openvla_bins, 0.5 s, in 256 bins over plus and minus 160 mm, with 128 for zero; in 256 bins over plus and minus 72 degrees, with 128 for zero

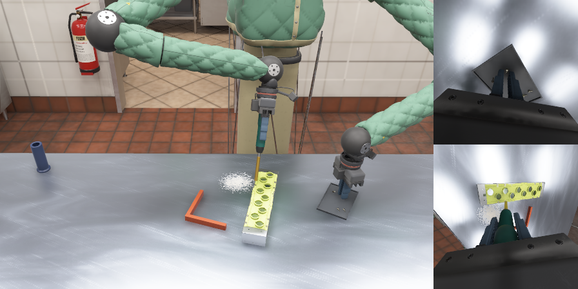R 146 -29 1258, -9 98 16, 0 16 -99, 34. L 419 162 1295, 0 82 57, 23 55 -80, 10. Base. Camera 877, 0 -83 -56

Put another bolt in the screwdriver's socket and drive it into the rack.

128 128 128 128 128 128 0 128 128 128 128 128 128 1 128 128 128
